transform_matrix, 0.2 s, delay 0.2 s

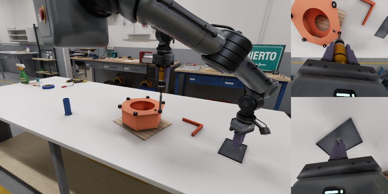R 510 -481 801, 1 5 -100, -97 26 0, 3. L 354 -141 1059, 0 0 -100, 26 -97 0, 35. Base. Camera -178 -644 1221, 61 72 -33, 77 -64 2
right matrix: -0.259 -0.966 0.014 0.510 -0.964 0.260 0.049 -0.481 -0.051 -0.001 -0.999 0.801; gripper: 0.003
left matrix: 0.966 0.257 -0.001 0.354 0.257 -0.966 0.001 -0.141 -0.001 -0.001 -1.000 1.059; gripper: 0.035
base: 0.000 0.000 0.000

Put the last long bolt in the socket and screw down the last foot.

right matrix: -0.259 -0.966 0.015 0.510 -0.965 0.259 0.048 -0.481 -0.051 -0.002 -0.999 0.801; gripper: 0.000
left matrix: 0.966 0.257 0.000 0.352 0.257 -0.966 0.000 -0.139 0.000 0.000 -1.000 1.058; gripper: 0.000
